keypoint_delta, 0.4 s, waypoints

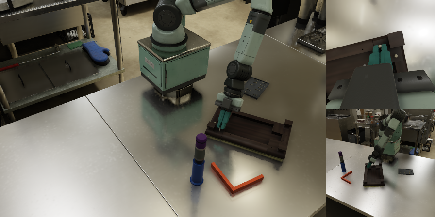R 229 830 866, -26 86 -44, -87 -1 50, 6. Camera 882, 0 65 76, 100 0 0

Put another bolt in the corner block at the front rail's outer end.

R500500500513500493487500507
